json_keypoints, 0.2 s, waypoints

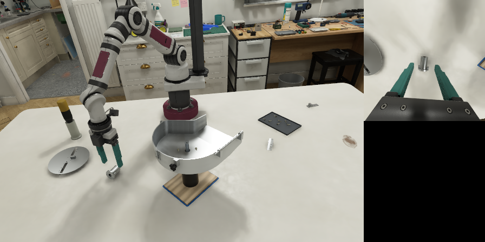R 385 -239 60, 2 -2 -100, 39 92 -1, 56. Camera 993 50 613, -83 -4 -56, 1 100 -9
{"arm": {"points": [383.2, -236.4, 179.8, 370.6, -273.7, 60.2, 400.0, -203.9, 59.4]}}

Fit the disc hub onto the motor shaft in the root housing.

{"arm": {"points": [385.8, -240.9, 177.9, 370.9, -275.8, 58.0, 401.0, -206.3, 57.9]}}
